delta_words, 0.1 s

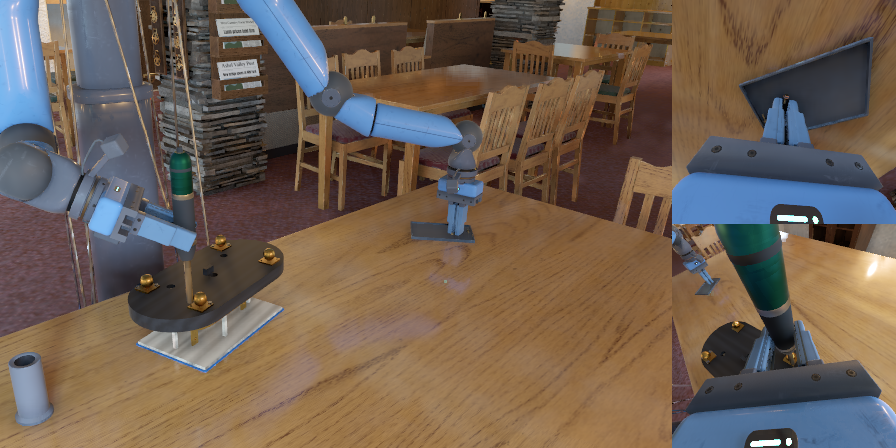R -203 351 795, 88 44 17, 19 0 -98, 30. L 307 558 1347, 1 100 -1, -82 1 57, 8. Base. Camera 573, 1 38 92, 100 -3 0

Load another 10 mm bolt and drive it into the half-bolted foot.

R up 1 tipaway 0 close 30 L left 1 down 3 tipaway 0 close 8 B500500500
